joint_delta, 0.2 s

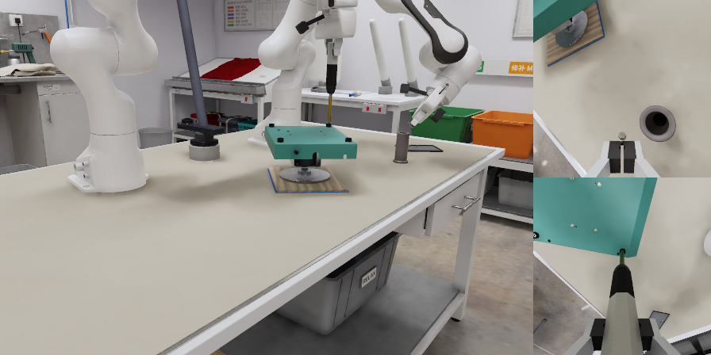R joints -4 18 69 107 -20 64 16, 377 155 346, 3 4 -100, -83 56 0, 28. L joints 3 25 -17 117 34 77 -11, 541 390 135, -37 -56 -74, -48 80 -36, 2. Camera 1067 -962 345, -61 74 -28, 77 64 2

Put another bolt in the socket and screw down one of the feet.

R500502499500501500500472 L506516510481529545587503
